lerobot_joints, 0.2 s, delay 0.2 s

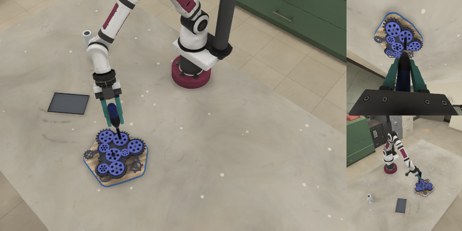R joints 8 27 106 27 49 -108, 444 46 162, 25 41 -88, -85 53 0, 30. Camera 731 574 1024, -42 -39 -82, -68 73 0
{"j1.pos": 7.7, "j2.pos": 26.7, "j3.pos": 106.3, "j4.pos": 27.3, "j5.pos": 49.1, "j6.pos": -108.0, "grip.pos": 37}

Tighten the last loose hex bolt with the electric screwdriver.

{"j1.pos": 7.8, "j2.pos": 26.9, "j3.pos": 106.8, "j4.pos": 28.1, "j5.pos": 48.5, "j6.pos": -108.8, "grip.pos": 24}
